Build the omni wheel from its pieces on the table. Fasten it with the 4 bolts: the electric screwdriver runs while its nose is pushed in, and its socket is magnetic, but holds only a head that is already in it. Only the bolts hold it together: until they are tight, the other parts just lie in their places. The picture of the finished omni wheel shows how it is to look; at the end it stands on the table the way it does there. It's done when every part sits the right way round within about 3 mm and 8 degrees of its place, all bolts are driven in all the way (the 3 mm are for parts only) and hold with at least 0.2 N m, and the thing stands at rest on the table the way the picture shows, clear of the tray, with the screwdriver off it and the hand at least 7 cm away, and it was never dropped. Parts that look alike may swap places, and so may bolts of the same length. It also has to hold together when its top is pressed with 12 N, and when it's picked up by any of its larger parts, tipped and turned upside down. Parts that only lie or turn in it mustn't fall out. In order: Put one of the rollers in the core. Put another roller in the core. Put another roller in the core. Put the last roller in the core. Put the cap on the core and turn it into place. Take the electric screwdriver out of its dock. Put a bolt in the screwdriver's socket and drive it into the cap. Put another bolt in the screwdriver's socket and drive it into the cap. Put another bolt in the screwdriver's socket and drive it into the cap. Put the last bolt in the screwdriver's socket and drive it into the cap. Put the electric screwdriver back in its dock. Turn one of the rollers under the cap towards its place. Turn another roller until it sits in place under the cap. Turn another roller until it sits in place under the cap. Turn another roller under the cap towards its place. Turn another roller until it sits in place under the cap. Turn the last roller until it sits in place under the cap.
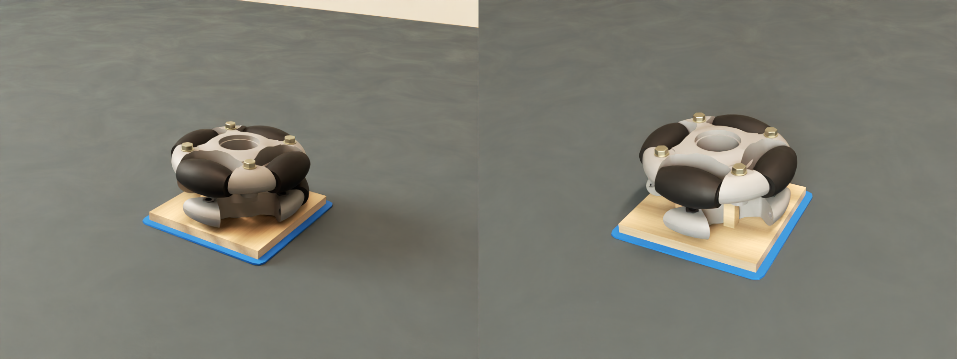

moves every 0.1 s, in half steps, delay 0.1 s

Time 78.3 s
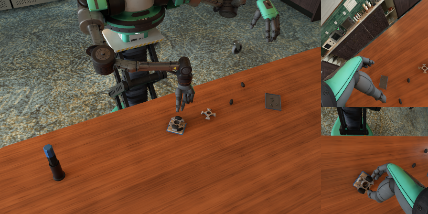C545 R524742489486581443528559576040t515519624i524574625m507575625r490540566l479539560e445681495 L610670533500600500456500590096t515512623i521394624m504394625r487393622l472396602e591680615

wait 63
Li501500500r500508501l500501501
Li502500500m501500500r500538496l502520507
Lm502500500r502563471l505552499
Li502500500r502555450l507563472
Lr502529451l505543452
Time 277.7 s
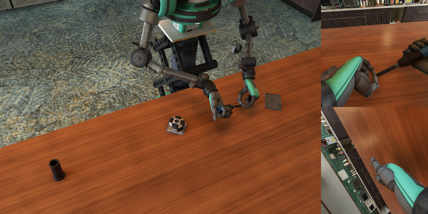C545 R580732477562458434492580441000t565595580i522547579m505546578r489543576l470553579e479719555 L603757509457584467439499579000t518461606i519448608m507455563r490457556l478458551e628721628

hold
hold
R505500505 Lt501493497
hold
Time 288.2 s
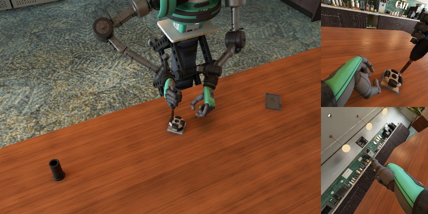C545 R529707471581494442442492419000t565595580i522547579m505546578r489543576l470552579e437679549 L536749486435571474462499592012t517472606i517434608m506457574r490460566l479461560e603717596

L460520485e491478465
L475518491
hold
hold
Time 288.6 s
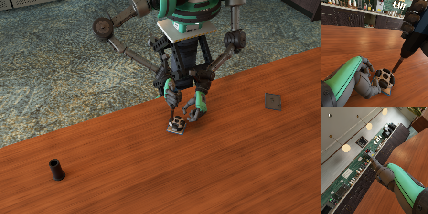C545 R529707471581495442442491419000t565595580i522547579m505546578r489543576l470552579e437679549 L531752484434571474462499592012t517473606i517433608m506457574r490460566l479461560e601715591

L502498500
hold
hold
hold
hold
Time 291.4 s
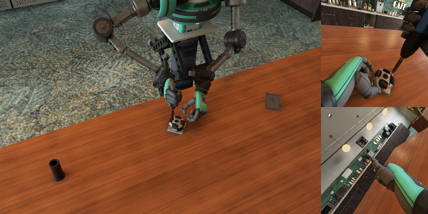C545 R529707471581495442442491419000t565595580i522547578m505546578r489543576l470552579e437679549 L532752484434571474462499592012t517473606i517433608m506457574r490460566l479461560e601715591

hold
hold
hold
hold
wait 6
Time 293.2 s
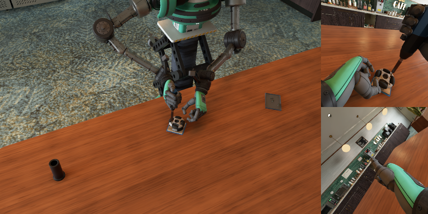C545 R529709471581495442442491419000t565595580i522547578m505546577r489543576l470552579e438680549 L532752484434571474462499592012t517473606i517433608m506457574r490460566l479461560e601715591

R502506500
hold
hold
R502504500
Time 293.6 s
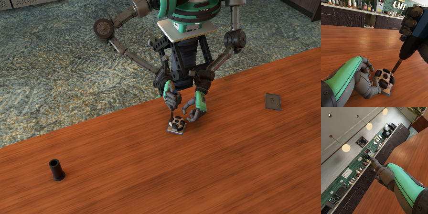C545 R529709471581495442442491419000t565595580i522547578m505546578r489543576l470552579e438680549 L532752484434571473462499592012t517473606i517433608m506457574r490460566l479461560e601715591

hold
L500500500
hold
hold
hold
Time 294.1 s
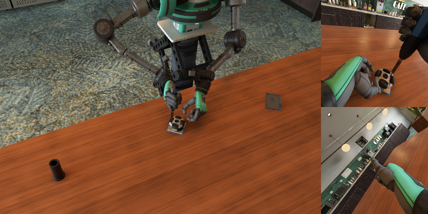C545 R529709471581495442442491419000t565595580i522547579m505546578r489543576l470552579e438680549 L532752484434571473462499592012t517473606i517433608m506457574r490460566l479461560e601715591

hold
hold
hold
hold
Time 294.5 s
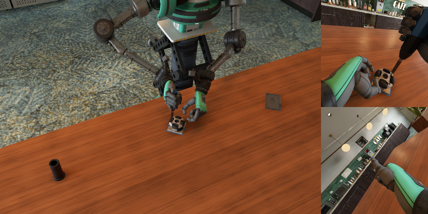C545 R529709471581496442442491419000t565595580i522547579m505546577r489543576l470552579e438680549 L532752484434571474462499592012t517473606i517433608m506457574r490460566l479461560e601715591

hold
hold
hold
hold
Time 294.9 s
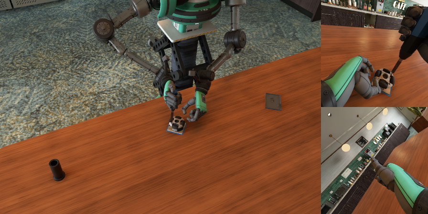C545 R529709471581496442442491419000t565595580i522547579m505546577r489543576l470552579e438680549 L532752484434571473462499592012t517473606i517433608m506457574r490460566l479461560e601715591

hold
hold
hold
hold
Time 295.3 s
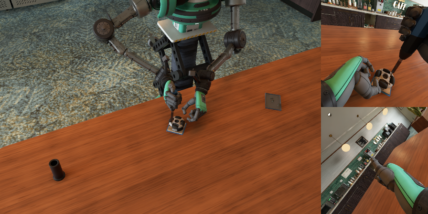C545 R529709471581496442442491419000t565595580i522547579m505546577r489543576l470552579e438680549 L532752484434571473462499592012t517473606i517433608m506457574r490460566l479461560e601715591

hold
hold
hold
hold
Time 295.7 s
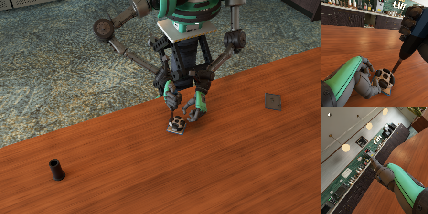C545 R529709471581496442442491419000t565595580i522547579m505546577r489543576l470552579e438680549 L532752484434571473462499592012t517473606i517433608m506457574r490460566l479461560e601715591

hold
hold
hold
hold
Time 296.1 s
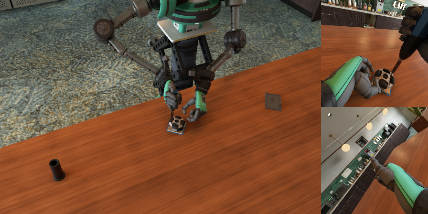C545 R529709471581496442442491419000t565595580i522547578m505546577r489543576l470552579e438680549 L532752484434571473462499592012t517473606i517433608m506457574r490460566l479461560e601715591

hold
hold
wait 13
R498502502
R498498502
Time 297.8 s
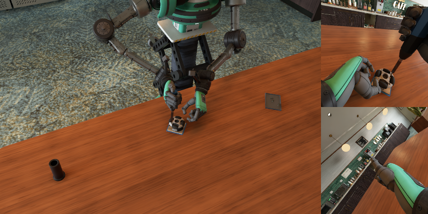C545 R529709471581495442442491419000t565595580i522547578m505546578r489543576l470552579e438680549 L532752484434571473462499592012t517473606i517433608m506457574r490460566l479461560e601715591

R498496502
R500496502
R501496504
R503498504
R502502502
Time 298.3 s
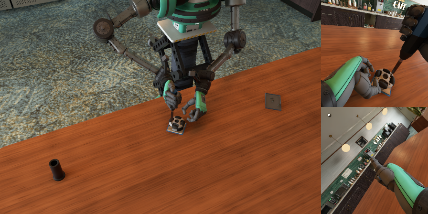C545 R529709471581495442442491419000t565595580i522547578m505546577r489543576l470552579e438680549 L532752484434571474462499592012t517473606i517433608m506457574r490460566l479461560e601715591

R502504500
R500506498
R500506498500500500500
hold
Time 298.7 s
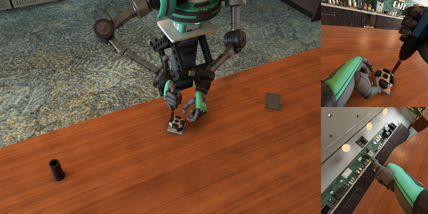C545 R529709471581495442442491419000t565595580i522547578m505546577r489543576l470552579e438680549 L532752484434571473462499592012t517473606i517433608m506457574r490460566l479461560e601715591

hold
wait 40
R498500502
R498496502
R498498500
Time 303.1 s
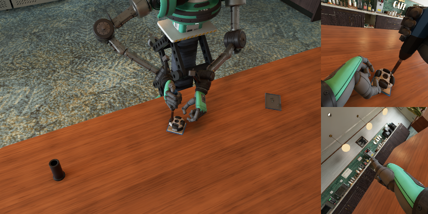C545 R529709471581495442442491419000t565595580i522547578m505546577r489543576l470552579e438680549 L532752484434571474462499592012t517473606i517433608m506457574r490460566l479461560e601715591

R500498498r500500497
hold
R500502500
R500504500
R502506500
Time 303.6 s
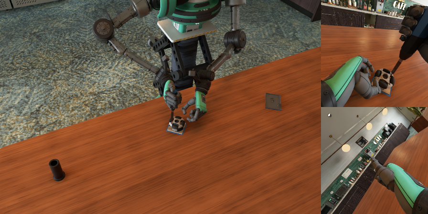C545 R529709471581495442442491419000t565595580i522547578m505546577r489543575l470552579e438680549 L532752484434571474462499592012t517473606i517433608m506457574r490460566l479461560e601715591

R502508498
hold
R500504500
hold
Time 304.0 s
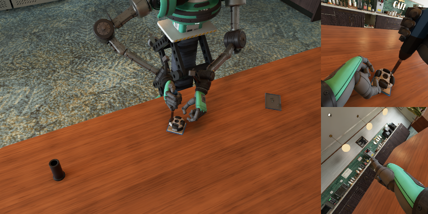C545 R529710471581495442442491419000t565595580i522547578m505545577r489543575l470552579e438681549 L532752484434571473462499592012t517473606i517433608m506457574r490460566l479461560e601715591

hold
hold
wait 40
R498500500
R498496502
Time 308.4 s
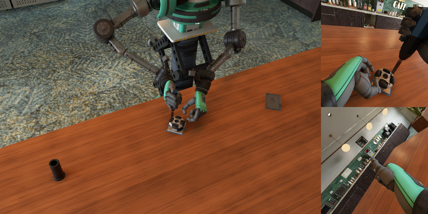C545 R529709471581495442442491419000t565595580i522547578m505545577r489543575l470552579e438680549 L532752484434571473462499592012t517473606i517433608m506457574r490460566l479461560e601715591

R500496502
R502498502
R502500502i500500498
R502502502
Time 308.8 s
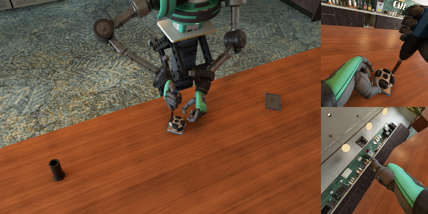C545 R529709471581495442442491419000t565595580i522547578m505545577r489543575l470552579e438680549 L532752484434571474462499592012t517473606i517433608m506457574r490460566l479461560e601715591

R502504500
R502506498
R502506498
hold
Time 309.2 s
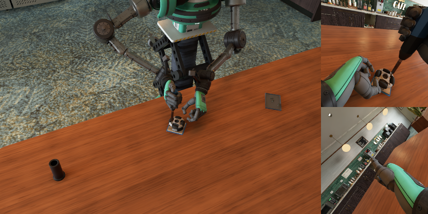C545 R530709471581495442442491419000t565595580i522547578m505545577r489543575l470552579e438681549 L532752484434571473462499592012t517473606i517433608m506457574r490460566l479461560e601715591

hold
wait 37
R500502502
R498498502
R498498500
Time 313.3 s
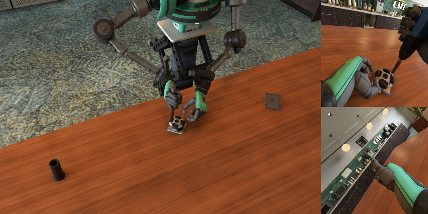C545 R530709471581496442442491419000t565595580i522547578m505545577r489543575l470552579e438680549 L532752484434571473462499592012t517473606i517433608m506457574r490460566l479461560e601715591

hold
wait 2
R502502500
R502504498
R502506498
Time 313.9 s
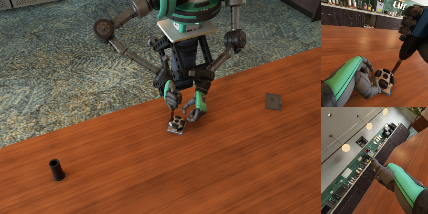C545 R530709471581495442442491419000t565595580i522547578m505545577r489543575l470552579e438681549 L532752484434571473462499592012t517473606i517433608m506457574r490460566l479461560e601715591

hold
R502504500
hold
hold
hold
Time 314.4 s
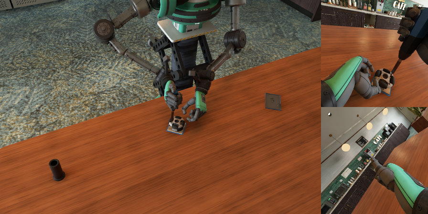C545 R530710471581496442442491419000t565595580i522547578m505545577r489543575l470552579e438681549 L532752484434571473462499592012t517473606i517433608m506457574r490460566l479461560e601715591

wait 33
R500502500
R498498502
R498496502
hold
hold
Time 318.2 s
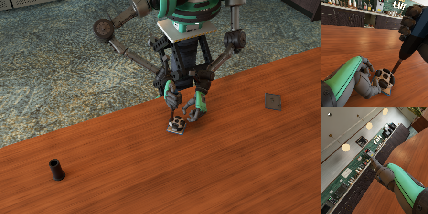C545 R529709471581495442442491419000t565595580i522547578m505545577r489543575l470552579e438680549 L532752484434571474462499592012t517473606i517433608m506457574r490460566l479461560e601715591

R500500500
hold
R502504498
R502506498
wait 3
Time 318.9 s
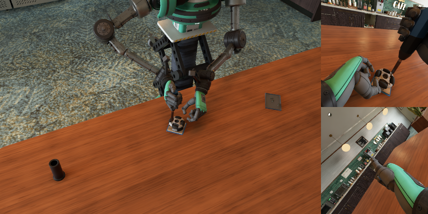C545 R530710471581496442442491419000t565595580i522547578m505545577r489543575l470552579e438681549 L532752484434571473462499592012t517473606i517433608m506457574r490460566l479461560e601715591

hold
hold
R500504500
hold
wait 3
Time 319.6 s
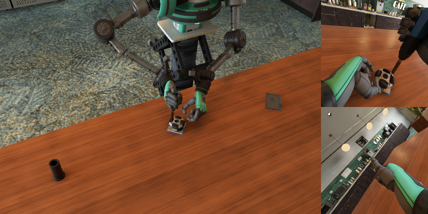C545 R530710471581496442442491419000t565595580i522547578m505545577r489542575l470552579e438681549 L532752484434571473462499592012t517473606i517433608m506457574r490460566l479461560e601715591

hold
hold
hold
hold
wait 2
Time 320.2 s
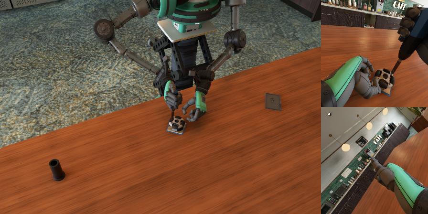C545 R530710471581496442442491419000t565595580i522547578m505545577r489542575l470552579e438681549 L532752484434571473462499592012t517473606i517433608m506457574r490460566l479461560e601715591

hold
hold
hold
hold
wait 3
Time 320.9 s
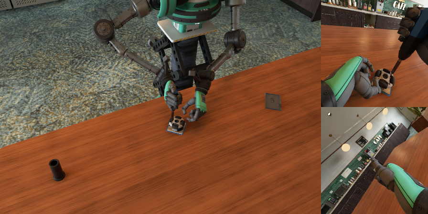C545 R530710471581496442442491419000t565595580i522547578m505545577r489542575l470552579e438681549 L532752484434571473462499592012t517473606i517433608m506457574r490460566l479461560e601715591

hold
hold
hold
hold
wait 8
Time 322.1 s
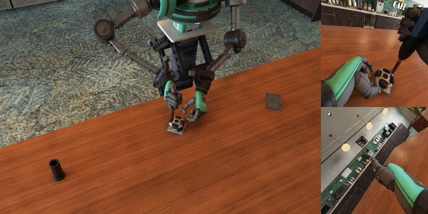C545 R530710471581496442442491419000t565595580i522547578m505545577r489542575l470552579e438681549 L532752484434571473462499592012t517473606i517433608m506457574r490460566l479461560e601715591

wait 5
R500502500
R500498500
R500496500
R500496498
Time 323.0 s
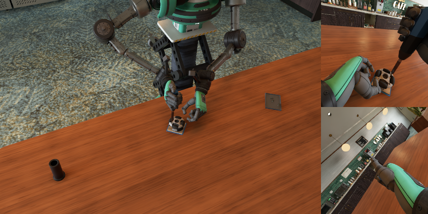C545 R530709471581496442442491419000t565595580i522547578m505545577r489542575l470552579e438681549 L532752484434571474462499592012t517473606i517433608m506457574r490460566l479461560e601715591

hold
R500498498
R500500500
R500502500
R502506500
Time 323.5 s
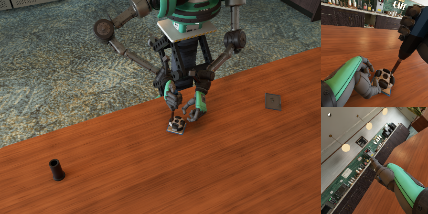C545 R530709470581495442442491419000t565595580i522547578m505545577r489542575l470552579e438681549 L532752484434571473462499592012t517473606i517433608m506457574r490460566l479461560e601715591

hold
hold
hold
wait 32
R498500500
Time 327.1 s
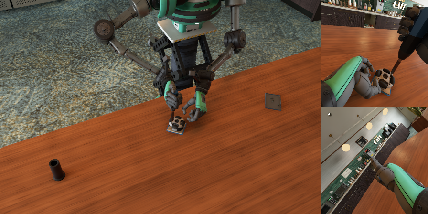C545 R530710470581496442442491419000t565595580i522547578m505545577r489542575l470552579e438681549 L532752484434571473462499592012t517473606i517433608m506457574r490460566l479461560e601715591

R498496502
R498496502
R498496500
hold
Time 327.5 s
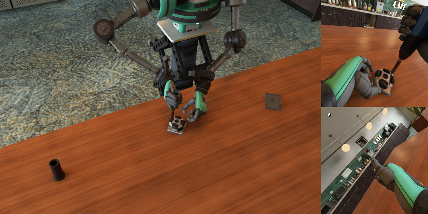C545 R529709470581495442442491419000t565595580i522547578m505545577r489542575l470552579e438681549 L532752484434571474462499592012t517473606i517433608m506457574r490460566l479461560e601715591

R500500500
R502502500
R502506500
hold
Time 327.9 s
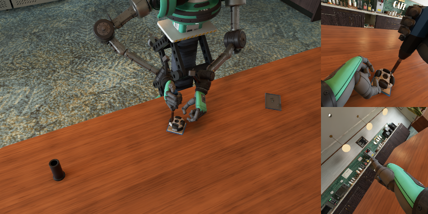C545 R530709470581495442442491419000t565595580i522547578m505545577r489542575l470552579e438681549 L532752484434571473462499592012t517473606i517433608m506457574r490460566l479461560e601715591

hold
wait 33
R500500502
R498498502
R496498501
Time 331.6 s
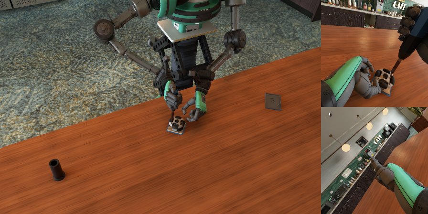C545 R530709470581495442442491419000t565595580i522547578m505545577r489543575l470552579e438681549 L532752484434571474462499592012t517473606i517433608m506457574r490460566l479461560e601715591

hold
hold
R500500502
R500502502
R502506500
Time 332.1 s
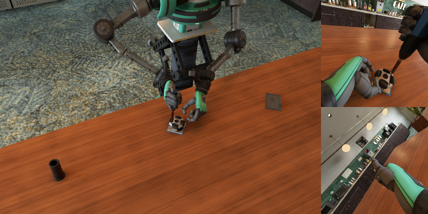C545 R529709471581495442442491419000t565595580i522547578m505545577r489542575l470552579e438681549 L532752484434571473462499592012t517473606i517433608m506457574r490460566l479461560e601715591

R502508500
hold
hold
hold
